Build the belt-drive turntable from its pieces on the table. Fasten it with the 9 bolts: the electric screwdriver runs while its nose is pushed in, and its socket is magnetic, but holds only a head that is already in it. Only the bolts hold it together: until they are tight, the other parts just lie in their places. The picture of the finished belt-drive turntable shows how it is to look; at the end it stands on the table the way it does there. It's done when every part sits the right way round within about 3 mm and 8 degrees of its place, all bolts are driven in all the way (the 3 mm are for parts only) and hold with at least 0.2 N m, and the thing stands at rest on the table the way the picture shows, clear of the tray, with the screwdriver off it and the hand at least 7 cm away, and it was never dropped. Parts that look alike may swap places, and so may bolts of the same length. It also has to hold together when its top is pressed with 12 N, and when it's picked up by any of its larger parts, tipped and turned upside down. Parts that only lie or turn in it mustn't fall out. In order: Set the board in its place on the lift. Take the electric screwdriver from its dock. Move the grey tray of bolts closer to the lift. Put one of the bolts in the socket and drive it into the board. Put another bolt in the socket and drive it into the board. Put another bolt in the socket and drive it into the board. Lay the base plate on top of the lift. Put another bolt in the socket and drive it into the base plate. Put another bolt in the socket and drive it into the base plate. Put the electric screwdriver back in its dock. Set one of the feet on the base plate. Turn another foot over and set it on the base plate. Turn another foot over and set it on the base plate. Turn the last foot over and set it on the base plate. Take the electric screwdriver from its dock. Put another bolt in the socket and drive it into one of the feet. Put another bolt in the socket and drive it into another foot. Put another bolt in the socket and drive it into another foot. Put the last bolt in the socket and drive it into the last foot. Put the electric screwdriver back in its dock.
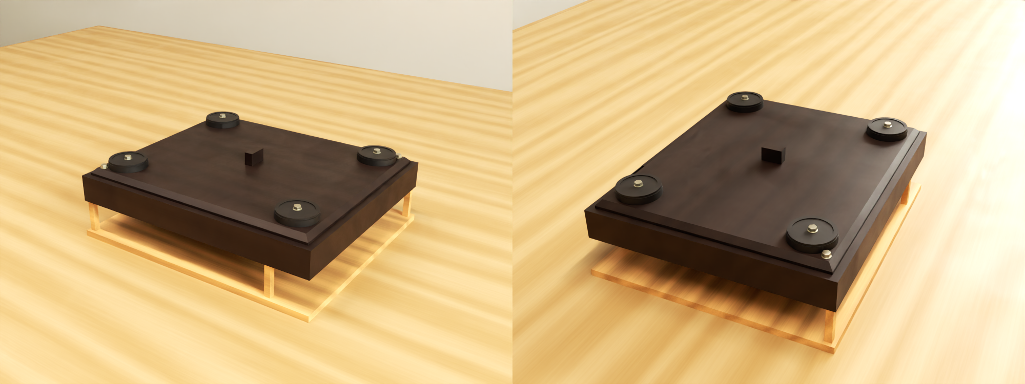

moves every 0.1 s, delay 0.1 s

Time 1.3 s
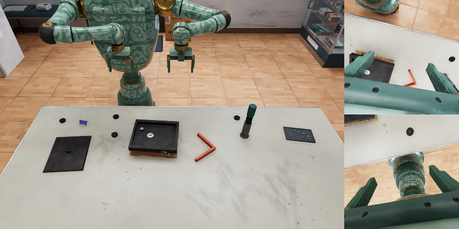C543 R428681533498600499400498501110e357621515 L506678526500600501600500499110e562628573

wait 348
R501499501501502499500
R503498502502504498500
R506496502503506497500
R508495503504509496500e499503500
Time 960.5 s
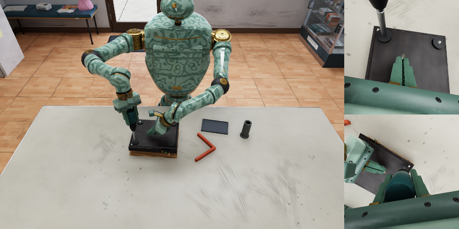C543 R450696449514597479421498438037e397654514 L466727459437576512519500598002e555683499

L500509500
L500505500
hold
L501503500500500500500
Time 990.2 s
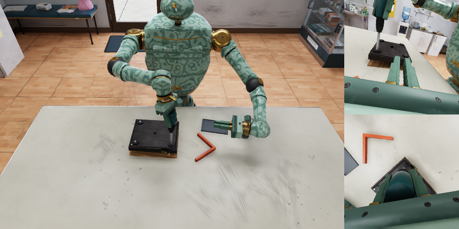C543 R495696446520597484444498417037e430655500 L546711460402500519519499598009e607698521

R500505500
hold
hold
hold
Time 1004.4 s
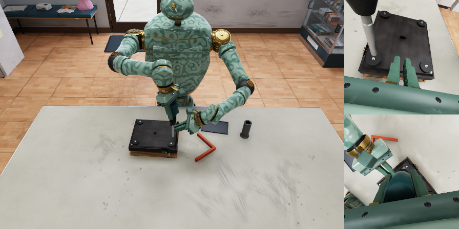C543 R498684448521597485446499416037e432649500 L500719461421560514514495599014e590691507

R536489536500502500500 L548485514516484484500
R536490538500502500500 L551487515516483483503
R536491539 L551487516515482482500
R533491537500501500500 L551486516514481483504
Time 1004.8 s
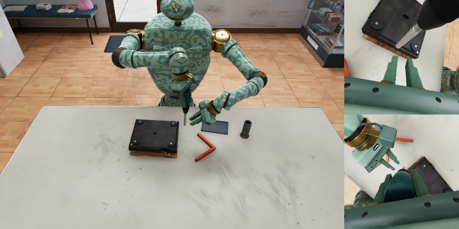C543 R514680464520597484444498417037e437643500 L521712467434575511486473595018e605682510

R530492533500502500500 L551485516513479483500
R524493525 L552486515512479483504
R516495517 L553487514511478483500
R508496509 L552487513510477483503
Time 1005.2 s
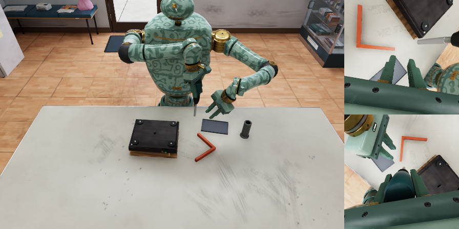C543 R526677476520597484442498418037e445637502 L544706473452587508450465579026e618671518

L552485514508477484500
L552483514507476484504
L552484513506476484500
L552484513504476484503
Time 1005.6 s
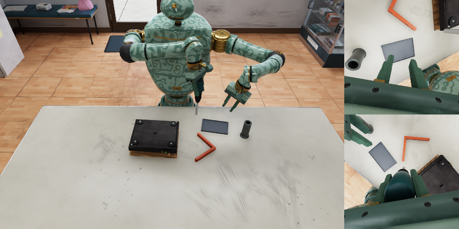C543 R527676478520597484442498418037e447637502 L566700478471596504418473551033e628663528

L552482514503475484500
L549483514502476486503
L544486512501478487500
L535490510500483489500
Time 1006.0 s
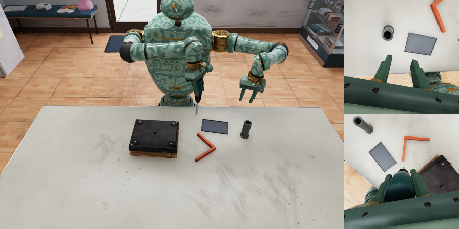C543 R527676477520597484442498418037e447637502 L588693484491600500402491517039e634657538

L523493506500489493500
L513496504500493496500
hold
L501499501500500499504
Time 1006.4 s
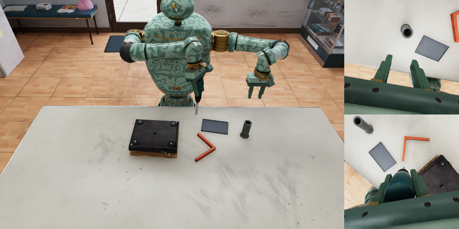C543 R527677477520597484442498418037e447637502 L597690486500600499400500501039e636655544

hold
L499500500500500500497
hold
L500499501
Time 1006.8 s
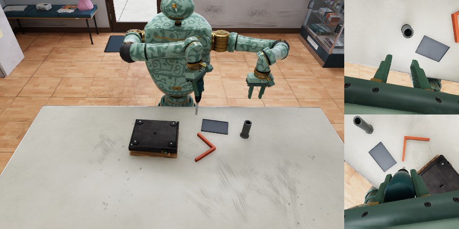C543 R527677477520597484442498418037e447637502 L597690486501600499400501502040e636655543

L500499501
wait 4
B500504500
B500511500
B500519500
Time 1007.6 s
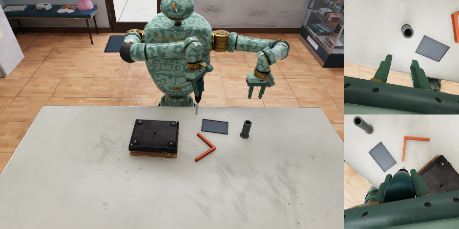C543 R527676477520597484442498418037e448637502 L597690486501600499400501502040e637655543

B499527500
B499534500
B499539500
B499545500
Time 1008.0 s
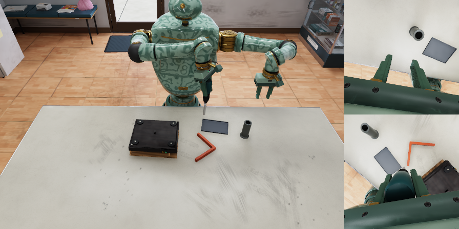C543 R539677477520597484442498418037e459637502 L609690486501600499400501502040e648655543

B499549500
B499551501
B499553501
B499552500
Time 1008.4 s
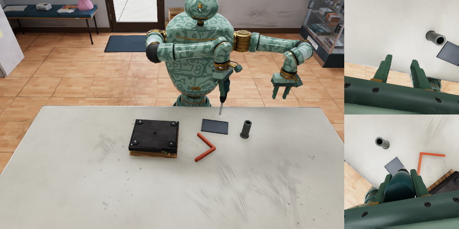C543 R560677477520597484443498418037e480637501 L630690485501600499400501502040e669655543

B499550500
B499546500
B500542500
B500536500
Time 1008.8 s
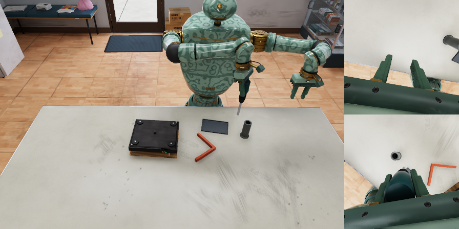C543 R582677477520597484443498418037e502637501 L652690485501600499400501502040e691655543

B499530500
B499522500
B500514500
hold
